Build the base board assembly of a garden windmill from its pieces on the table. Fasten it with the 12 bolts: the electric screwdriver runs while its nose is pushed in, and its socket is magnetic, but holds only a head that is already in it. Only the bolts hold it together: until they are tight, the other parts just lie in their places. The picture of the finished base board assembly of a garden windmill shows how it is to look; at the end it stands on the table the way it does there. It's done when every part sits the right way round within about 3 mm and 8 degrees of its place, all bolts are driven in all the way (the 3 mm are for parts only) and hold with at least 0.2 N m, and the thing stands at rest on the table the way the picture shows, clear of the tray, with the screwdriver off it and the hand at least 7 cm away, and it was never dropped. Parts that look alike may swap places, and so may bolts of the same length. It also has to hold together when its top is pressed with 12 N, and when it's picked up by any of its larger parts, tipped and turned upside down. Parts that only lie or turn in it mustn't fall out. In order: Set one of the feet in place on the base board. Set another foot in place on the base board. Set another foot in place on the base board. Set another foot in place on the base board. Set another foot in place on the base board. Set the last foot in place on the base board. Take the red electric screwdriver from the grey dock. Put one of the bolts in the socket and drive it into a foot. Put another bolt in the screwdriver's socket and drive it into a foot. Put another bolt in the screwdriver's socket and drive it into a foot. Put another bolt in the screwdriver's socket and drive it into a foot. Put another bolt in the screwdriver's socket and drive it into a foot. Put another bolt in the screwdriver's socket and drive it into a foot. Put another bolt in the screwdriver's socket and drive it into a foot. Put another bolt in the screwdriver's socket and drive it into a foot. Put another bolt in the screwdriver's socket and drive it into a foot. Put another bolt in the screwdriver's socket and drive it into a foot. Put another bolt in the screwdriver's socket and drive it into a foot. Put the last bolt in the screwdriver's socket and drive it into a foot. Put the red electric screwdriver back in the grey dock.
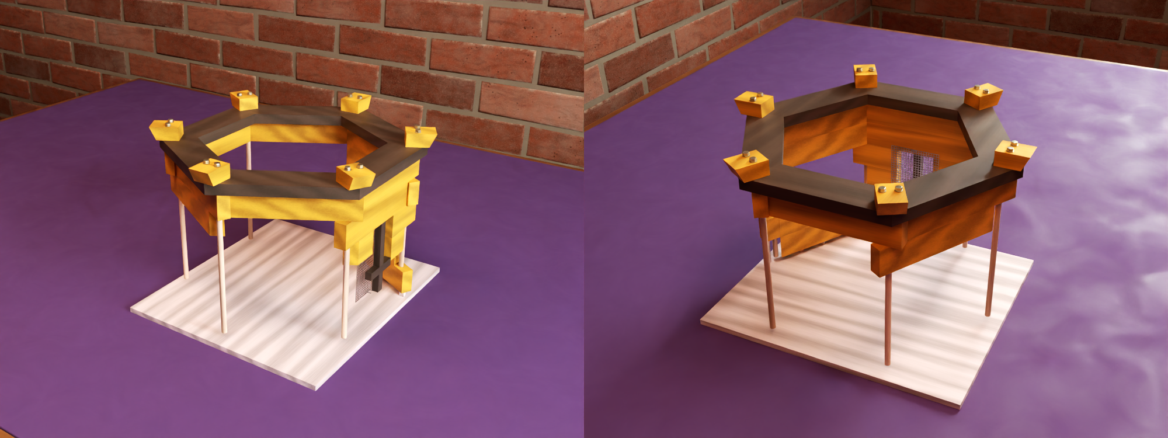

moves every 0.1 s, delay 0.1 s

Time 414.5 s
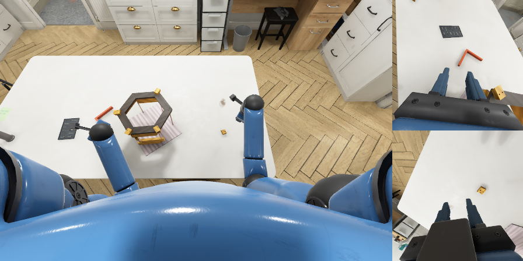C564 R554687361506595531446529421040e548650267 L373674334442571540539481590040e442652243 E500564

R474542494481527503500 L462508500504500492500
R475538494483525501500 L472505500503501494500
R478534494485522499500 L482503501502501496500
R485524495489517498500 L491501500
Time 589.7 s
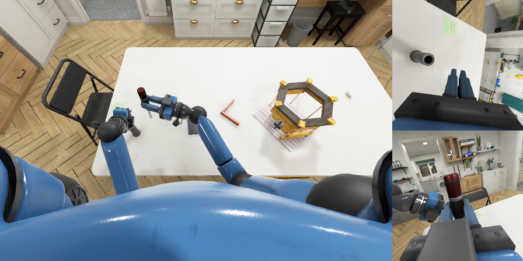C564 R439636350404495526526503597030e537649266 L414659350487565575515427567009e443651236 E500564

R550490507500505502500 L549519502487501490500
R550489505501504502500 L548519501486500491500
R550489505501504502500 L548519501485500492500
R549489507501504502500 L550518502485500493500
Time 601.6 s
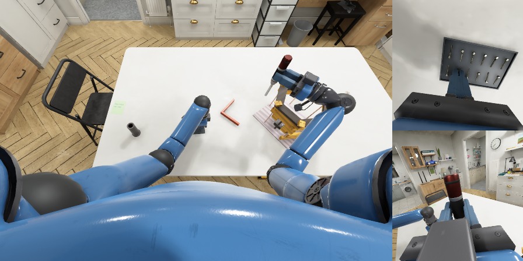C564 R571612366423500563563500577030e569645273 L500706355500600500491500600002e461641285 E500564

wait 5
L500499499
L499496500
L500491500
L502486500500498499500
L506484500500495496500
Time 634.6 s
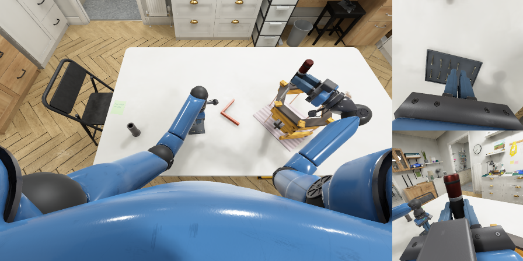C564 R591616365435500576576500565030e574645271 L497698360500600499515499401009e461639289 E500564

R500502499 L499514499
R500502499 L500510499
R500502499 L500506500
L500504500
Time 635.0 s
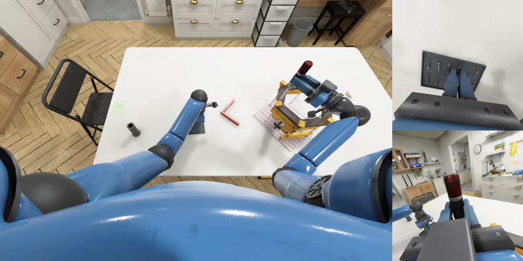C564 R591617365435500576576500565030e574645270 L497704360500600499515499401009e461639289 E500564

R499501500 L500503500
R499501500 L500503499
L500502500
R500500499 L500502500
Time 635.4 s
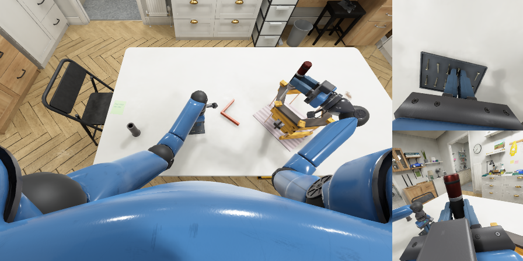C564 R591618365435500576576500565030e573645270 L497705360500600499515499401009e461639289 E500564

L499501500
L499501500
L499501500
L499501500
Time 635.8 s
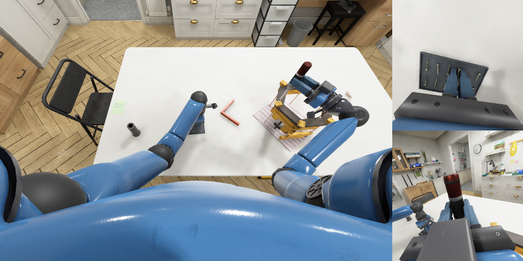C564 R591618365435500576576500565030e573645270 L497706360500600499515499401009e461639289 E500564

hold
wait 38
L500500499500500500503
R500501499 L500500499500500500503
R500503499 L500500500500500500503
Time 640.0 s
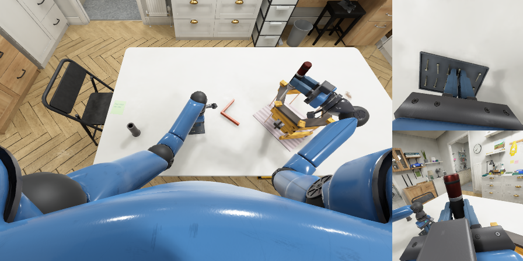C564 R591618365435500576576500565030e573645270 L496706360500600499515499401011e461639289 E500564

R500504500 L500500500500500500495
R500503500
R499502500
R499502500
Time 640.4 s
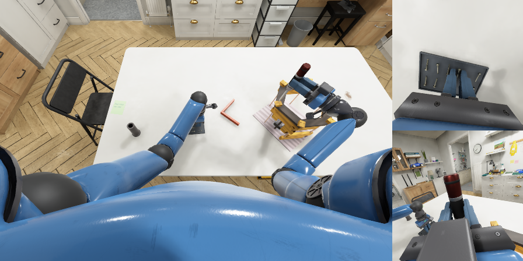C564 R591620365435500576576500565030e573645270 L497706360500600499515499401010e461639289 E500564

R500502500 L500500500
L501500500
R500500499
R500501500 L502501500
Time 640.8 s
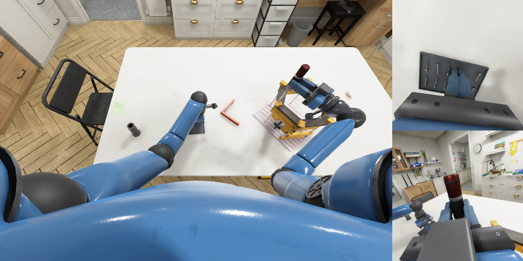C564 R591621365435500576576500565030e573645270 L497706360500600499515499401005e461638290 E500564

R500501500
R500501500 L501501500500500500495
hold
hold
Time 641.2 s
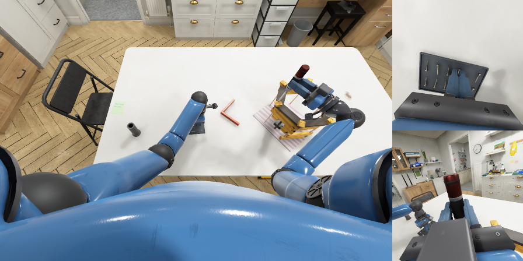C564 R591621365435499576576500565030e573646270 L497706361499600499515499401004e462638290 E500564

R500502500
hold
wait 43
L500500500
R501503500 L500497499
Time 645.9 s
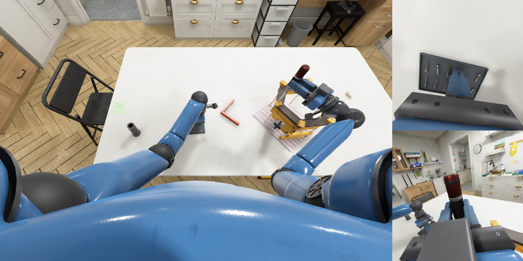C564 R591621365435499576576500565030e573646270 L497706361500600499515499401002e462638290 E500564

R501504500 L502492499500500499500
R501505500 L505485500501500497500
R500505501 L512480501501500494500
L523477501502500488500
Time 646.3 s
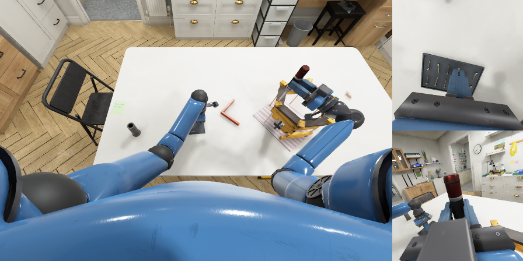C564 R591622365435499576576500565030e573646270 L499701360503600500515500401002e461639289 E500564

R501504501 L535475501503500482500
R501504501 L544474502503499476500
L550473504504499473500
L552473505505499472500
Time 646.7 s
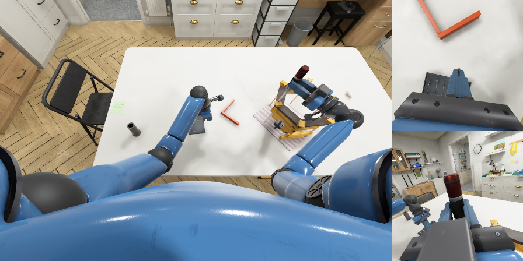C564 R591622365435499576576500565030e573646270 L513692361527596504515500401002e460640287 E500564

R501504501 L553473505505499471500
L552472504505500471500
L551472504505500471500
R500504501 L550473504505499471500
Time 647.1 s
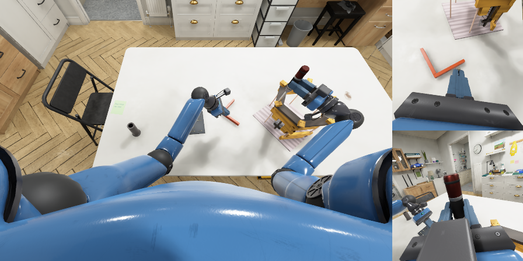C564 R592622365435499576576500565030e573646270 L535680362564576511516501401002e460641286 E500564

L550472505505499471500
R500505501 L548470505505499472500
L546470504504499473500
R501504501 L541474503504499476500
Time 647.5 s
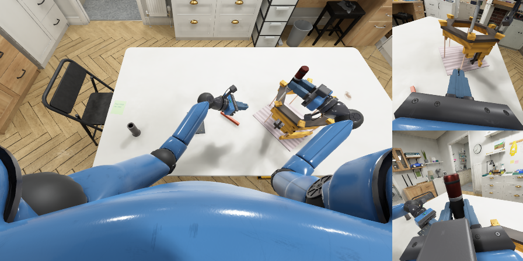C564 R591623365435499576576500565030e573646270 L559665364591537516517500401002e463640286 E500564

L534477504504499480500
L523481503502499486500
R500504501 L514485501501499492500
L506490501501500496500
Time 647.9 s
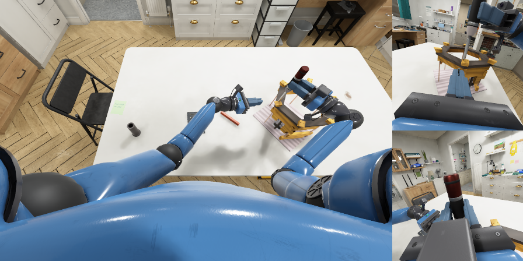C564 R591623365435499576576500565030e573646270 L572656365598512518518500402002e469636289 E500564

L502494501
L500498501
R501504501
R501505501
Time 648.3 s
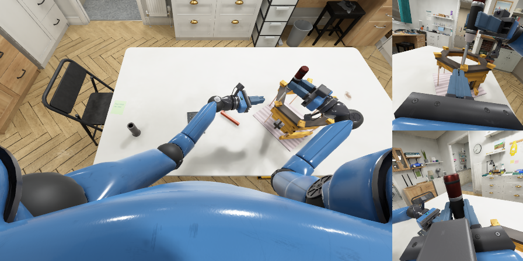C564 R591623365435499576576500565030e573646270 L573653365598509518518500402002e470636290 E500564

hold
hold
hold
hold
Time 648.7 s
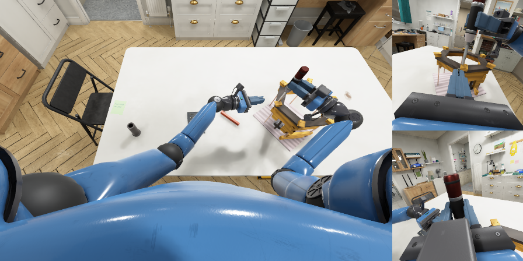C564 R591623365435499576576500565030e573646270 L573653365598509518518500402002e470636290 E500564

hold
hold
R501505501
hold
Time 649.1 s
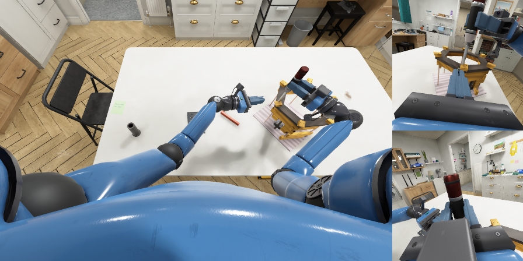C564 R591623365435499576576500565030e573646270 L573653365598509518518500402002e470636290 E500564

R500505501
hold
hold
R501504500
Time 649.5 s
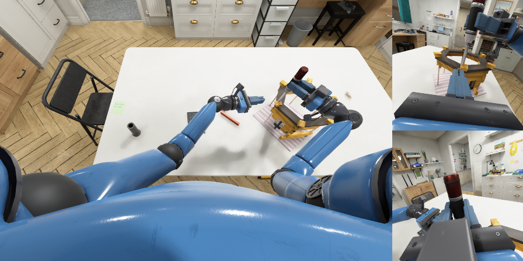C564 R591623365435499576576500565030e573646270 L573653365598509518518500402002e470636290 E500564

hold
R501505501
R500505501
hold
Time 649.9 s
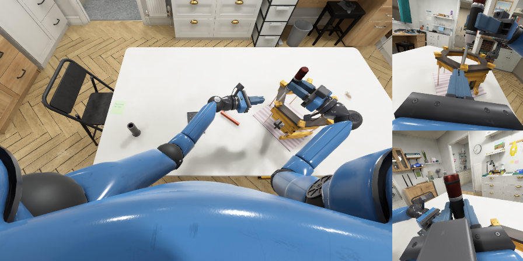C564 R592624365435498576576500565030e573646269 L573653365598509518518500402002e470636290 E500564

hold
hold
hold
hold
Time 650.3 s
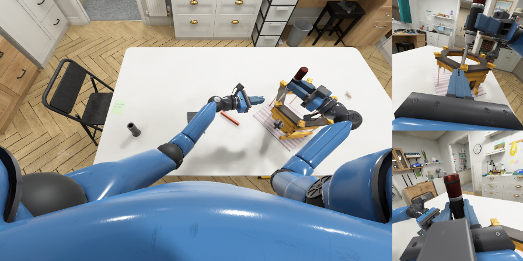C564 R591624365435499576576500565030e572646269 L573653365598509518518500402002e470636290 E500564

hold
hold
hold
hold
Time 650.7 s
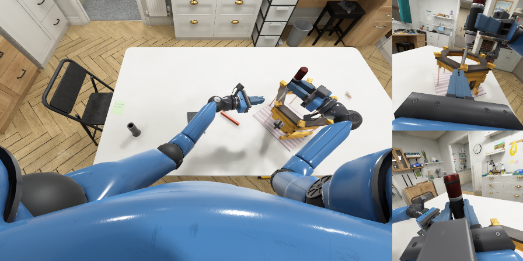C564 R591624365435498576576500565029e572646269 L573653365598509518518500402002e470636290 E500564

hold
hold
hold
hold
hold
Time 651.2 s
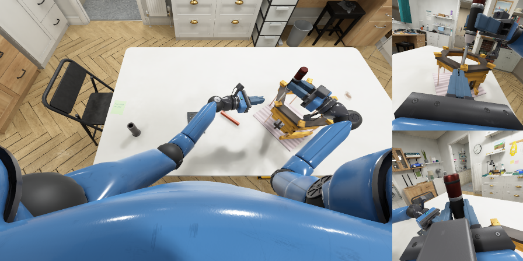C564 R591624365435498576576500565029e572646269 L573653365598509518518500402002e470636290 E500564

hold
hold
hold
hold
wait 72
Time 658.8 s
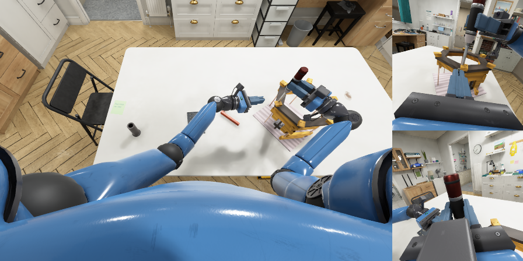C564 R591624365435498576576500565029e572646269 L573653365598509518518500402002e470636290 E500564

hold
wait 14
R501503500499499500500
R500502500499497500500
R500501500499496499500
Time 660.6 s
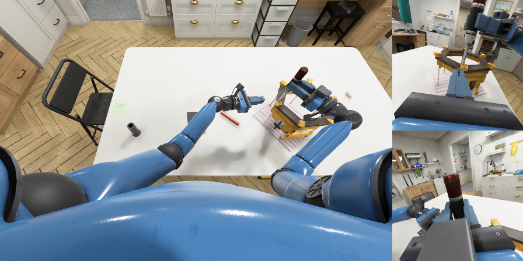C564 R591624365434498575575500566029e573646270 L573653365598509518518500402002e470636290 E500564

R500500501499497499500
R500498501499498500500
R500496500
R499492500
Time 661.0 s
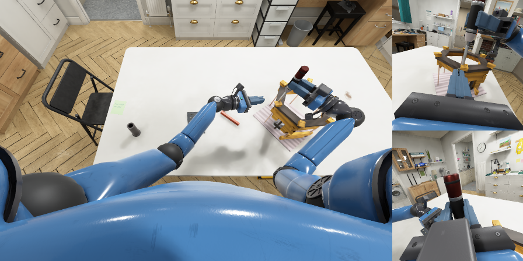C564 R591623365431499572572501569029e574645271 L573653365598509518518500402002e470636290 E500564

R499486499
R499487499
R499492499
R496494500500499500500
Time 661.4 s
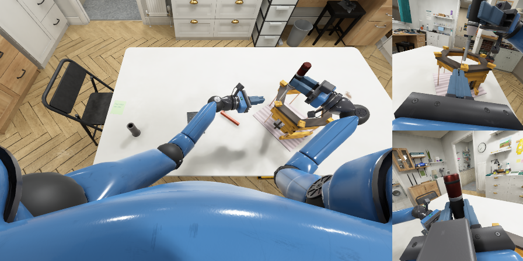C564 R591619365431499572572500569029e575644272 L573653365598509518518500402002e470636290 E500564

R492492500
R485490501500497500500
R476488502500495500500
R469489502501495500500
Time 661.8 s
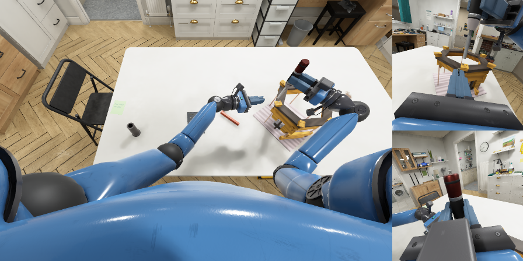C564 R586615365428500570570501572029e574644272 L573653365598510518518500402002e469636289 E500564

R466492501501495500500
R471496500500495500500
R480498500500496500500
R490501500
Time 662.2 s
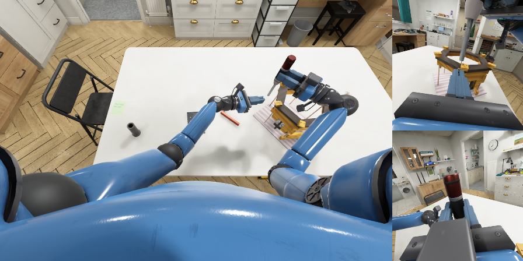C564 R573613366424500564564500576029e571645273 L573653365598509518518500402002e470636289 E500564

R496502499
R499501499
hold
hold
hold
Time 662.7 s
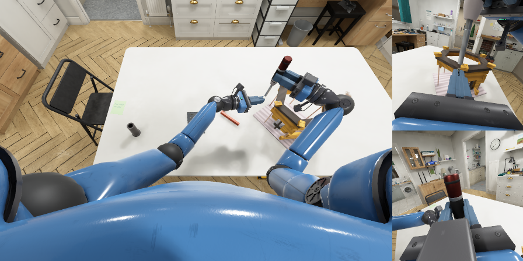C564 R571613366423500564564500577029e569645273 L573653365598510518518500402002e470636289 E500564

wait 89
L500497499
L501495499
L501495500
L500494500
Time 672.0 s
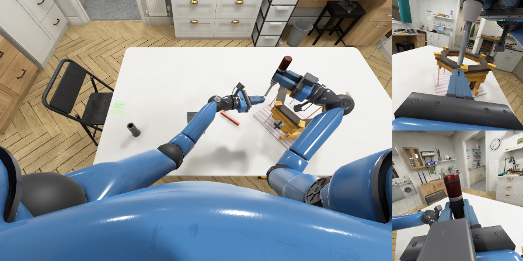C564 R571613366423500564564500577029e569645273 L573653365598510518518500402002e470636289 E500564

L499495500
L499496499
L500496499
L500496500
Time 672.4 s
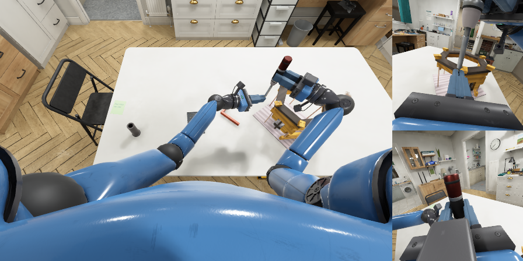C564 R571613366423500564564500577029e569645273 L573651365598510518518500402002e469636289 E500564

L500496500
L500495500
L500495500
L500494500
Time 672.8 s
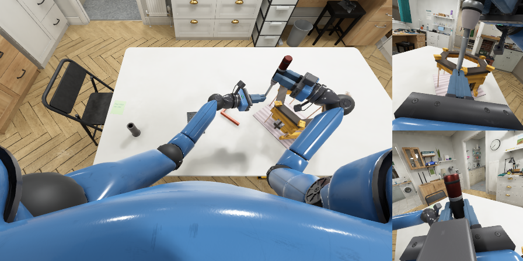C564 R571613366423499564564500577029e569645273 L573650365598510518518500402002e469636289 E500564

hold
L500495500
hold
hold
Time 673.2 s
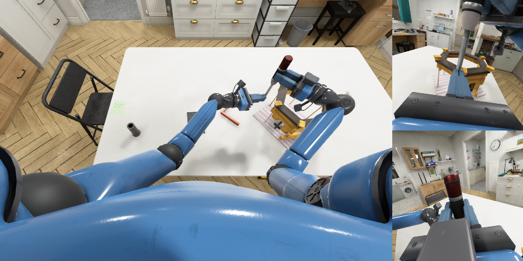C564 R571613366423499564564500577029e569645273 L573649365598510518518500402001e469636289 E500564

L500496499
hold
L500498499
L500500499
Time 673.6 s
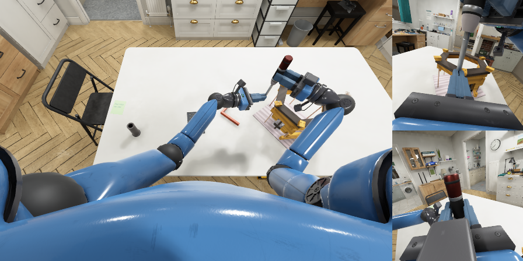C564 R571613366423499564564500577029e569645273 L573649365598510518518500402001e469636289 E500564

L500501500
L500501500
hold
L499500499
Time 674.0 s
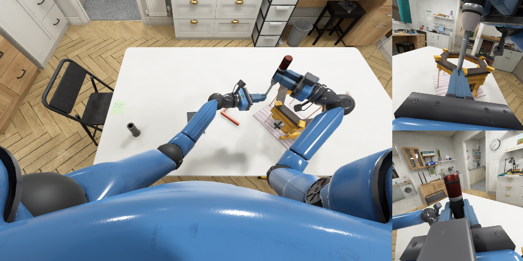C564 R571613366423499564564500577029e569645273 L573649365598510518518500402002e470636289 E500564

hold
hold
hold
hold
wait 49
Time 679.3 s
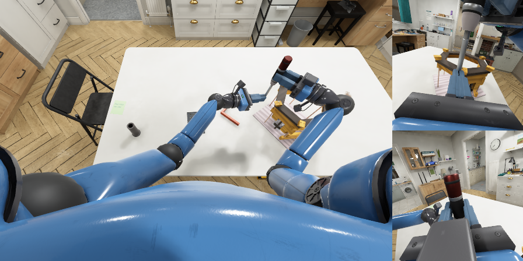C564 R571613366423499564564500577029e569645273 L573650365598510518518500402002e469636289 E500564

L500499500500500500515
L500499500500500500508
hold
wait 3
L499500499500500500497
